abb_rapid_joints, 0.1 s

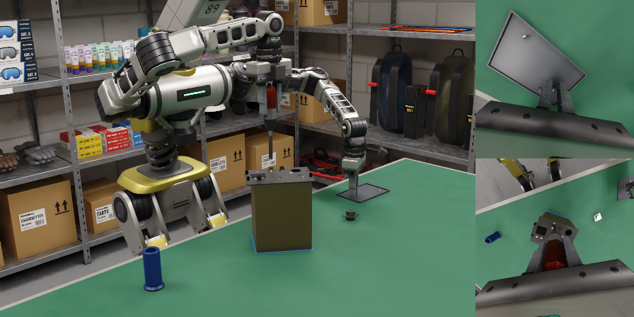R joints 119 7 -88 84 -61 98 -96, 380 37 1111, 0 0 -100, 8 100 0, 33. L joints 52 80 -74 104 -102 71 49, 361 413 777, 0 0 -100, 39 -92 0, 11. Torso joints 370. Base. Camera 1397 -947 1420, -73 62 -30, 66 75 -4
T_ROB_R: MoveAbsJ [119.4,7.0,-88.4,83.6,-61.2,97.8,-96.1], vmax, fine, tool0;
T_ROB_R: g_MoveTo 32.8;
T_ROB_L: MoveAbsJ [52.0,79.9,-74.2,104.4,-102.0,70.8,48.6], vmax, fine, tool0;
T_ROB_L: g_MoveTo 11.4;
Set_torso [370.4];
Set_base [0.0,0.0,0.0];

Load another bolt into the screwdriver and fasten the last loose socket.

T_ROB_R: MoveAbsJ [119.5,7.0,-88.4,83.6,-61.2,97.9,-96.1], vmax, fine, tool0;
T_ROB_R: g_MoveTo 22.8;
T_ROB_L: g_MoveTo 21.6;
Set_base [-0.1,0.0,0.0];
